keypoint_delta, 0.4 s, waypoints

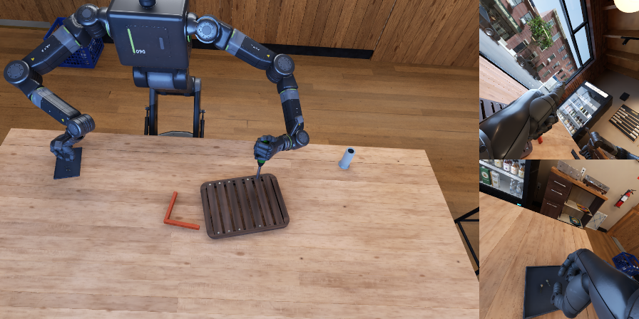R -635 1083 798, -7 98 -19, -94 0 34, 4, tips 17 33 107, 18 61 108, 7 44 74, -10 40 66, -21 39 59. L 84 912 785, -98 -12 14, 10 27 96, 0, tips 65 -94 79, 22 -34 66, 5 -31 64, -11 -27 58, -28 -39 73. Base. Camera 1881, 4 79 61, 100 -6 0

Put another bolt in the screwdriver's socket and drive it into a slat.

R499510497495500502503500499t500501500i500500500m500500500r500500500l500500500 L518520539503486508505477512t499499500i500498495m500496495r500497496l500500497 B500500500
